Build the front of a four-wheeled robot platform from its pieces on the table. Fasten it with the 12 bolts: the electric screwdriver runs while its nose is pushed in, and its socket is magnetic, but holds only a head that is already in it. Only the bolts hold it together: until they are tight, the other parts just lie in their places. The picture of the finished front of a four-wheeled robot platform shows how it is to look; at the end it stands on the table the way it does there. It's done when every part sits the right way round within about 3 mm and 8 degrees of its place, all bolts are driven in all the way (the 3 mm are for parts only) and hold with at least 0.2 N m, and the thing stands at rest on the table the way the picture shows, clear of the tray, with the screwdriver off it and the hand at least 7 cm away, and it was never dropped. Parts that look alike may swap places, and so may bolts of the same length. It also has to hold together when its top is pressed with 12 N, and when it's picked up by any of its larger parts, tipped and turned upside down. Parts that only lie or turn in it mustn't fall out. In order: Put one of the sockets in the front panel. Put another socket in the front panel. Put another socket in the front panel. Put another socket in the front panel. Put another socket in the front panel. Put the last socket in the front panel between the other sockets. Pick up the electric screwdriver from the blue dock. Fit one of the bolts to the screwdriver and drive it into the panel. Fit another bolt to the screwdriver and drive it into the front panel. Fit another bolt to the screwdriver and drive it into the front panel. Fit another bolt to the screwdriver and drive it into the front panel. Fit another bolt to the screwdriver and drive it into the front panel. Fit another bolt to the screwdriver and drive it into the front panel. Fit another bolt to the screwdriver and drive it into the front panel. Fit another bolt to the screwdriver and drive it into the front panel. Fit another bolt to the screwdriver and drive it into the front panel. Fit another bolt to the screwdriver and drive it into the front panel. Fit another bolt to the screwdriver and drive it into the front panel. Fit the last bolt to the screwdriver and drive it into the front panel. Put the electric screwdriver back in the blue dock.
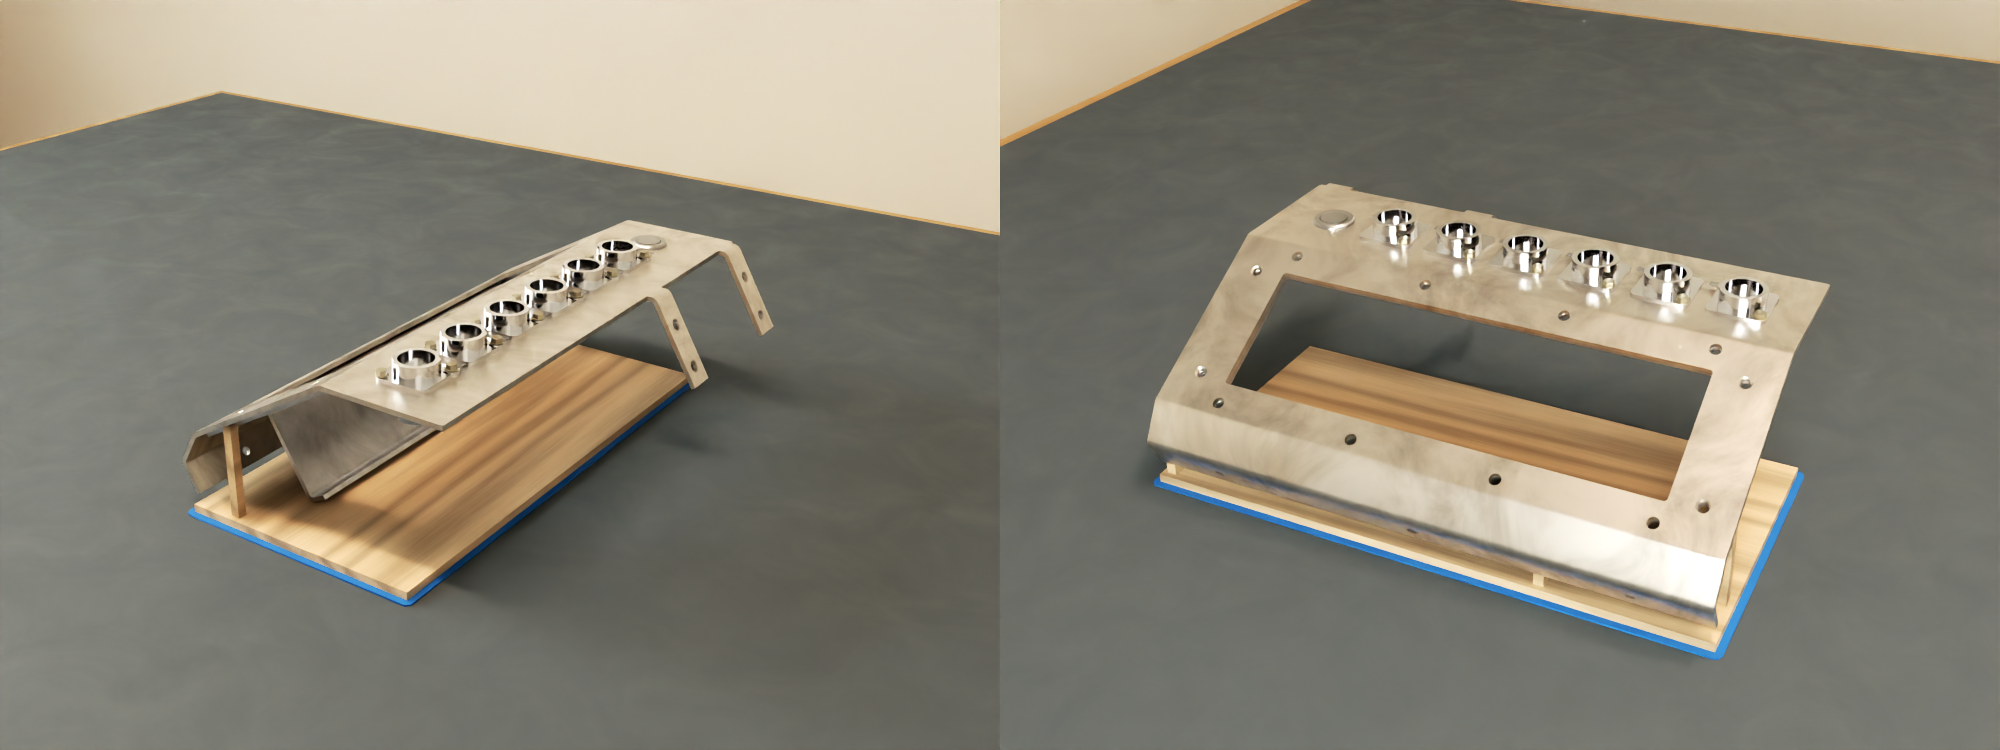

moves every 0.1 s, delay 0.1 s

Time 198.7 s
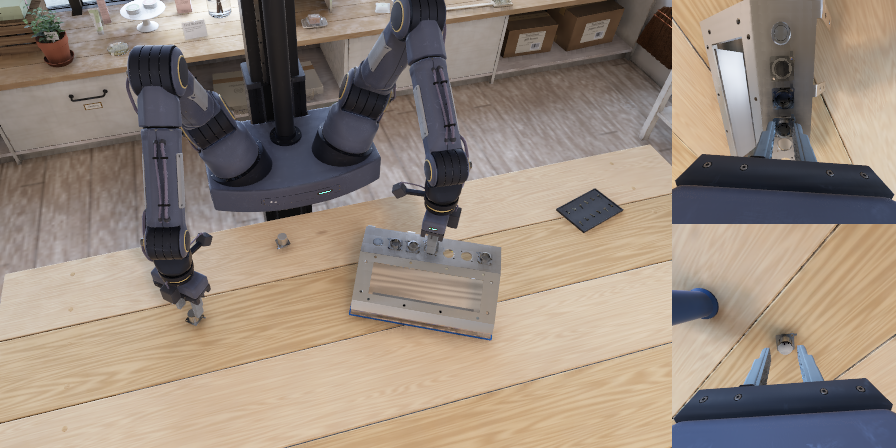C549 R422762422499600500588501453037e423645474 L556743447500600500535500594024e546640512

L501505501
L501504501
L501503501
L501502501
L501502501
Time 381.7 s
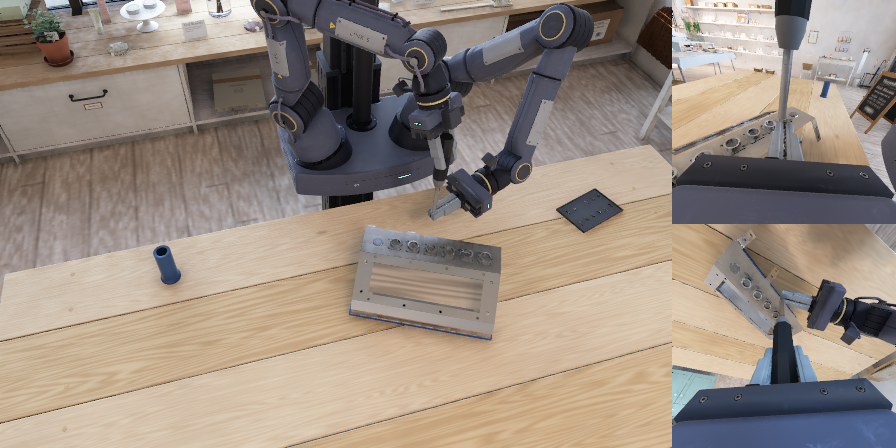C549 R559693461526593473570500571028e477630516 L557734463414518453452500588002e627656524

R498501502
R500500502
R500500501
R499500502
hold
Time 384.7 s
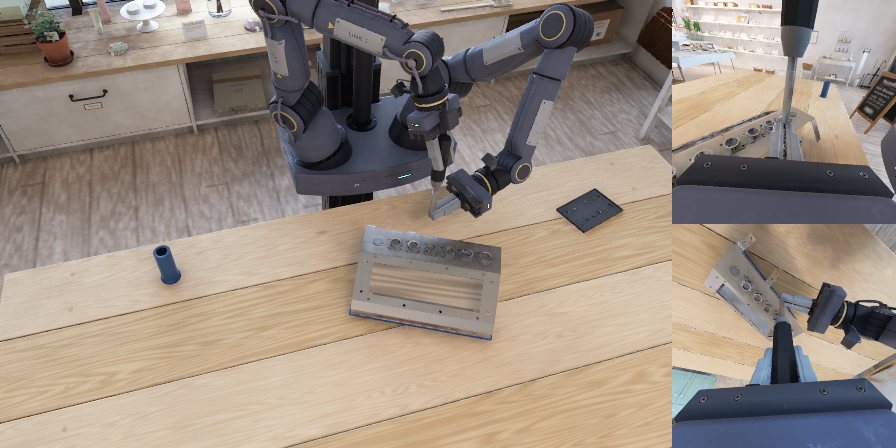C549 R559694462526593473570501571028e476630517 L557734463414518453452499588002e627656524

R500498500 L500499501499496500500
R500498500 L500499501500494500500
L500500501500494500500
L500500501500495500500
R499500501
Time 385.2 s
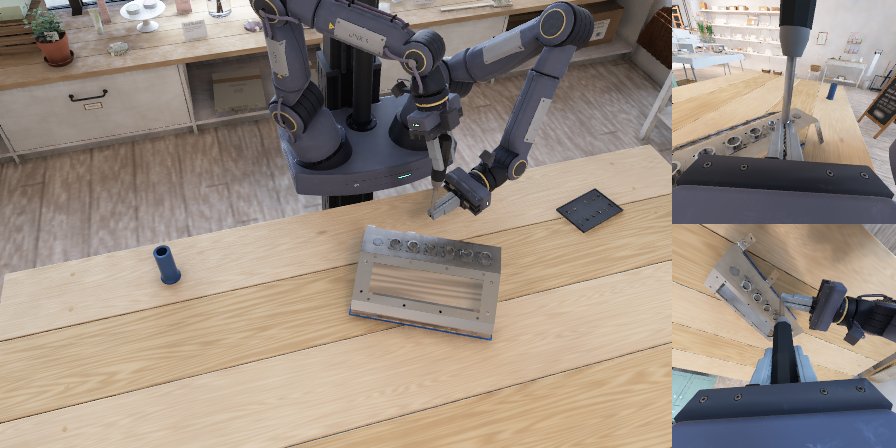C549 R559694461526593474570500571028e477630516 L557734463418518446445500584002e628655525

R499500501
hold
R499500502
hold
hold
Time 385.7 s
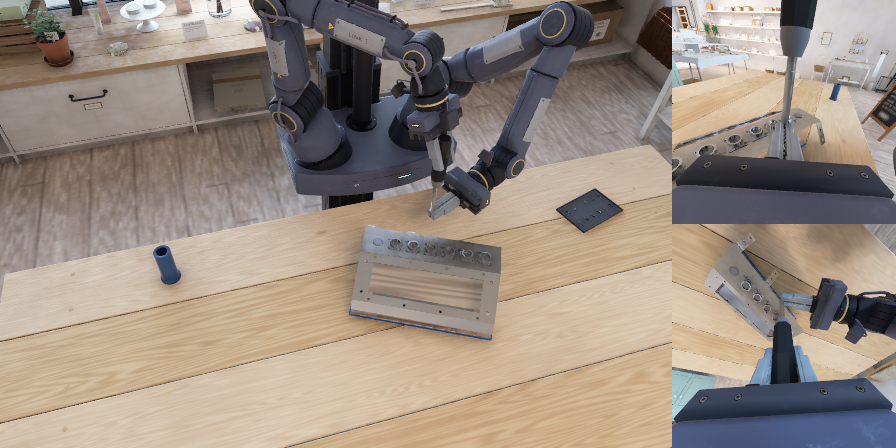C549 R559694462526593474570500571028e476630517 L557734463419518444443500582002e628655525

hold
hold
R499500501
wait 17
R499499501
R499498501
R500497501 L499498500500502501500
R500497500 L500498500500506500500
L500499501500508500500
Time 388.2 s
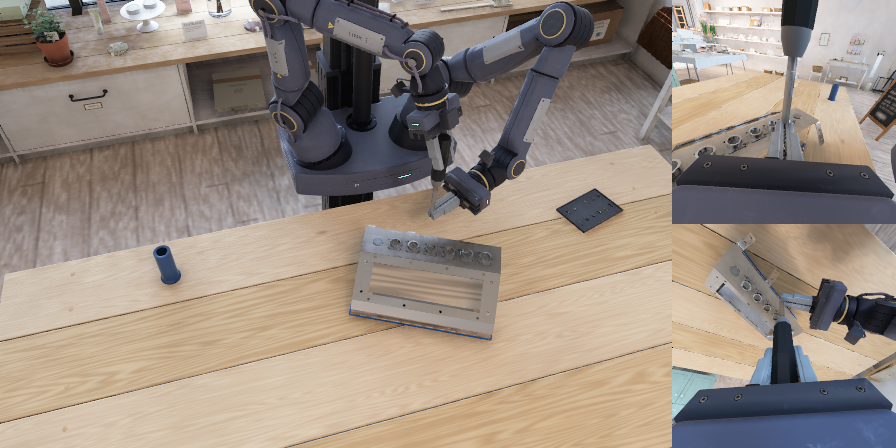C549 R559694462526593473570501571028e476630517 L557734463417518447446499584002e628655525

L499500501500508500500
L499500501500508500500
L499499501500508500500
R500499501 L499499501500506500500
R500500501
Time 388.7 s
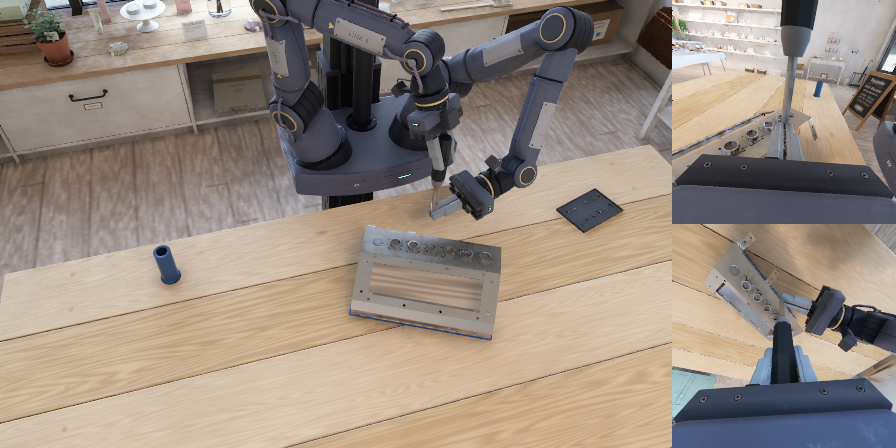C549 R559694461526593474570500571028e476630517 L557734463410518460459499591002e627656523

R499500502
R498500502
R498500502
hold
hold
R499501502
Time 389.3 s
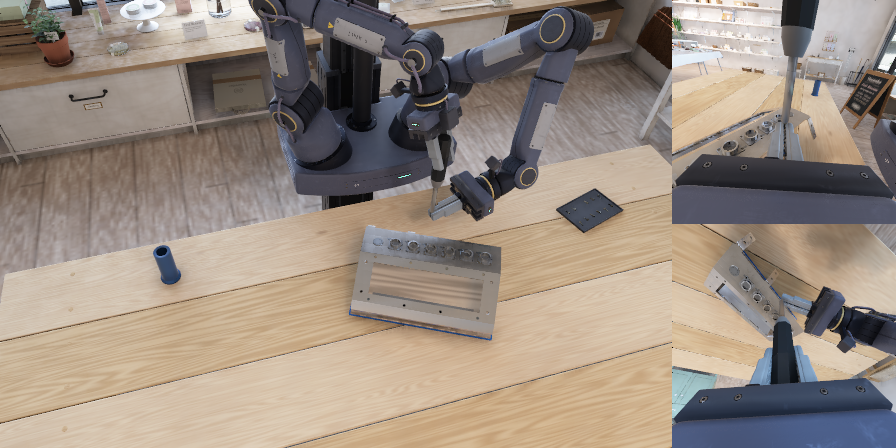C549 R559694462526593473570501571028e476630517 L557734463410518461460499592002e627657523

R499501501
hold
hold
R499501501
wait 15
R499499501
R499498501
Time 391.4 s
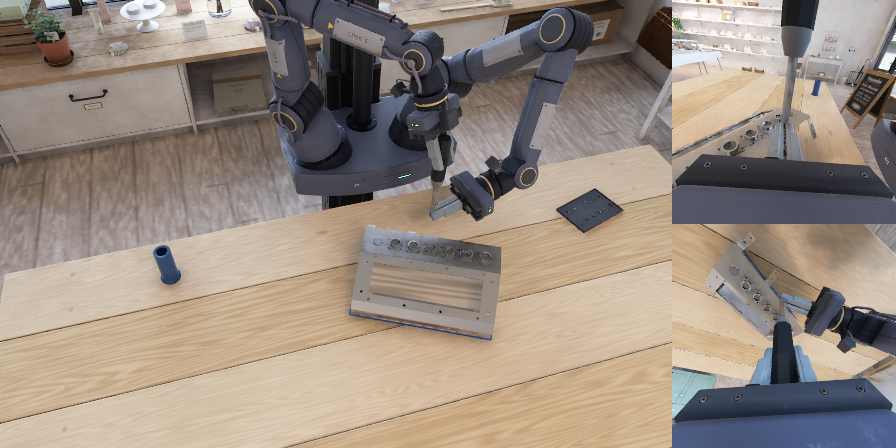C549 R559694462527593473570501571028e476630517 L557734463410518461460499592002e627657523

L500499501499496500500
R500499500 L500499501499492500500
L500499501500490500500
L500499500500491500500
L500499500500491500500
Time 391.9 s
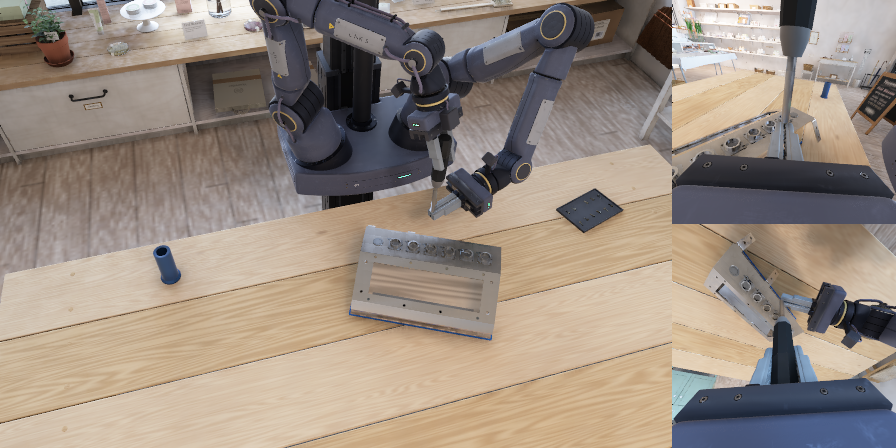C549 R559694461526593474570500571028e476630517 L557734463415518451450500586002e628656525

L499499501500490500500
L499499501500490500500
L500499501500492500500
R499500501 L500499501500495500500
hold
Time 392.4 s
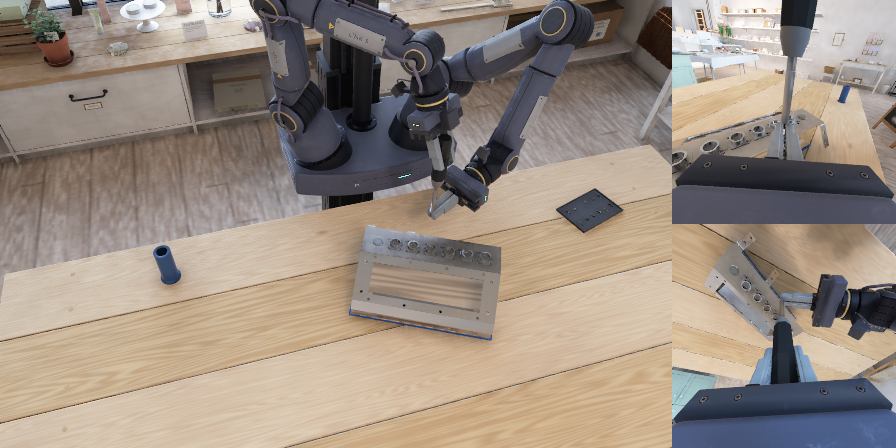C549 R559694461526593474570500571028e476630516 L557734463424518437436500577002e628655526

R498500502 L499499501
hold
R499501502
hold
hold
R499501501
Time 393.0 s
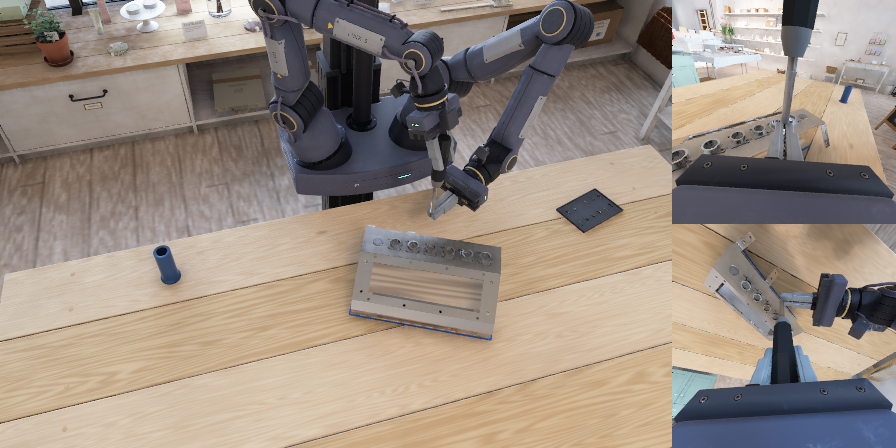C549 R559694462527593473570500571028e476630517 L557734463425519437436500576002e628655526

hold
R499502500
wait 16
R499500501
R499499501
R499498501 L499498501499502501500
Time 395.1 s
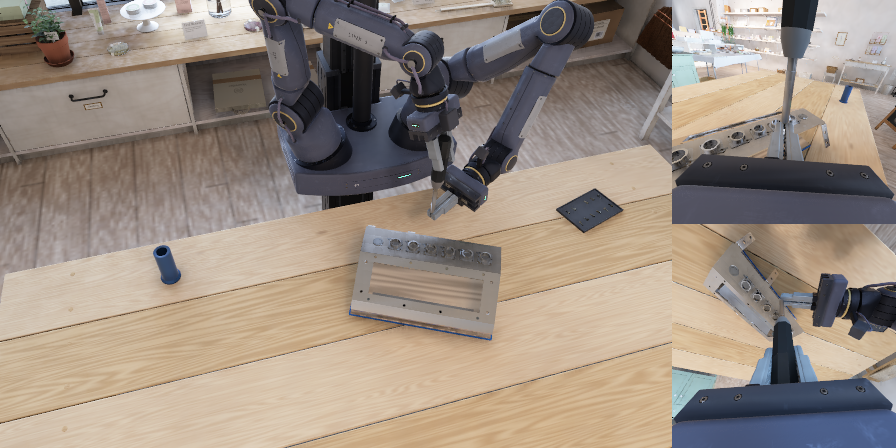C549 R559694462527593473570500571028e476630517 L557734463425519437436500577002e628655526

L499498501499507501500
R500499500 L500498500500511500500
L500499501500513500500
L499499501500513500500
L499499501500512500500
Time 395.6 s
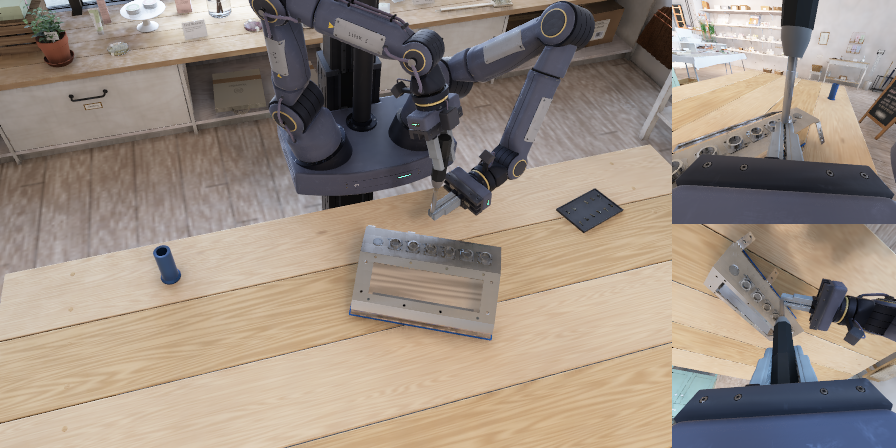C549 R559694461527593473570500571028e476630517 L557734463416518448447500585002e628656525

L499499501499512500500
L499499502499512500500
L499499502500511500500
R498500500
hold
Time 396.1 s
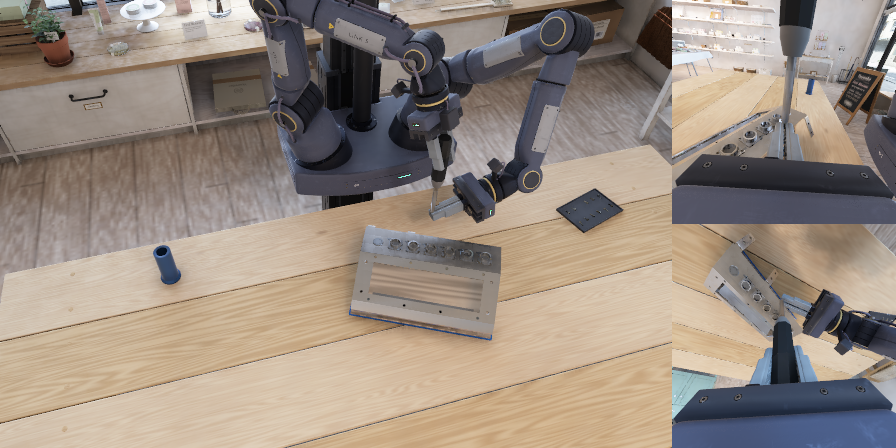C549 R559694462526593474570500571028e476630517 L557734463407518468468500595002e627658521

R499500501
R499500502
hold
hold
R499501501
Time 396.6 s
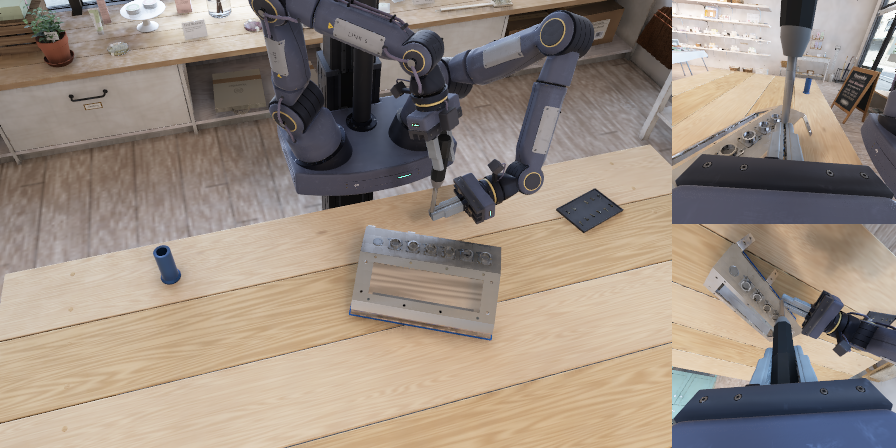C549 R559694462527593474570500571028e476630517 L557734463407518469469500595002e627658521

hold
hold
hold
R500501501
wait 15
R499500501
R499498501
R499498500 L500498500500497501500
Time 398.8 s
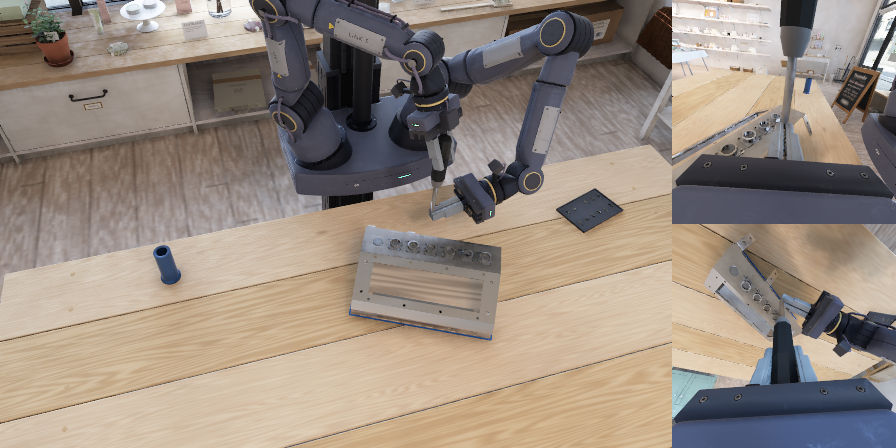C549 R559694462526593473570500571028e476630517 L557734463407518469468500595002e627658521

R500498500 L500499500500492500500
L499499501500489500500
L499499501500487500500
L499499501500487500500
L499499500500487500500
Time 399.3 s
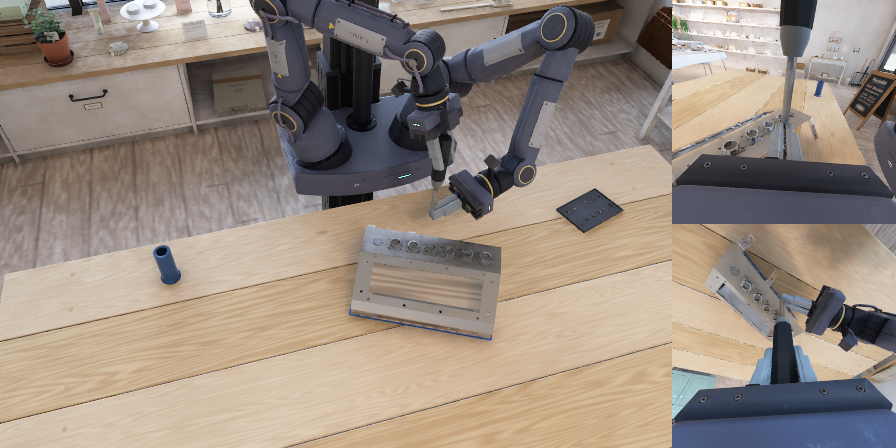C549 R559694461526593474570501571028e477630516 L557734463412518456455499589002e628656524

L499499500499488500500
L499499501499488500500
L499499501500487501500
L499499501500488501500
L500499501500491500500
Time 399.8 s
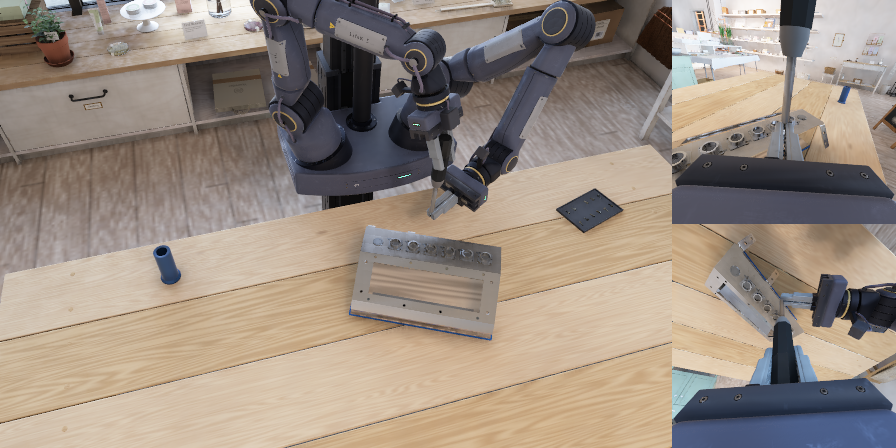C549 R559694461526593474570501571028e477630516 L557734463425518436435500576002e629655527

R499501500
R499501501
hold
R498500502
R498500502 L499499501
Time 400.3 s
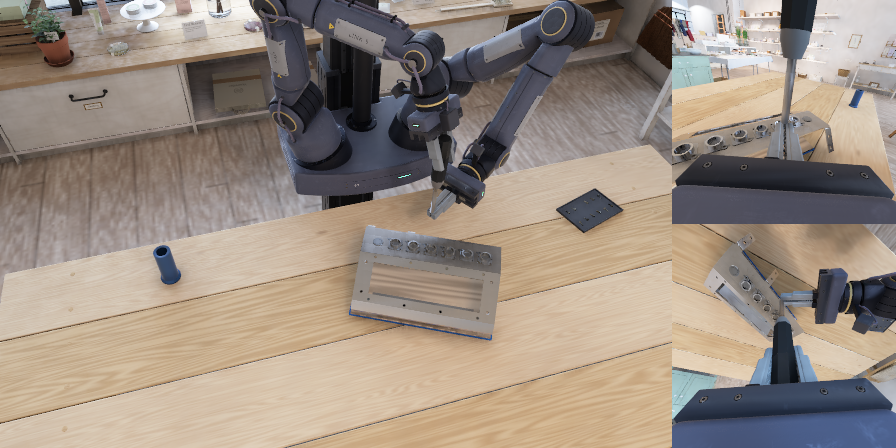C549 R559694461526593473570500571028e476630516 L557734463431518430429500570002e628655526

R498500502
hold
R499500501
R500500500
hold
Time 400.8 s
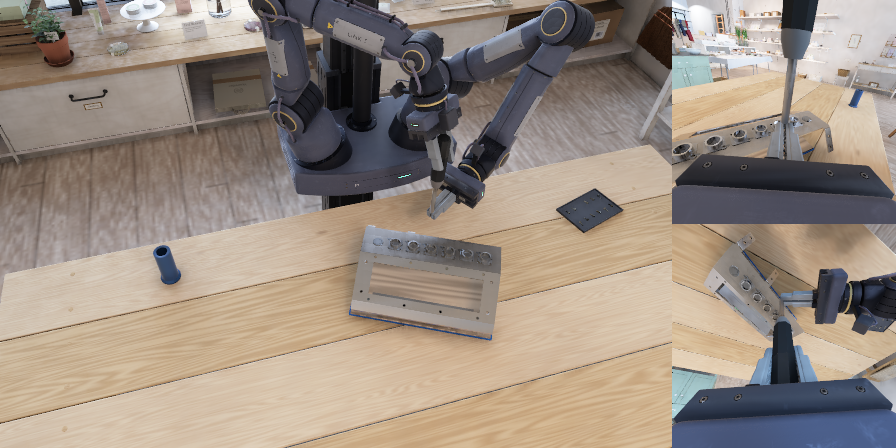C549 R558694462527593473570500571028e476630517 L557734463431518430429500570002e628655526

hold
R499500501
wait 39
L499499501500500500515
L499499501500500500507
hold
hold
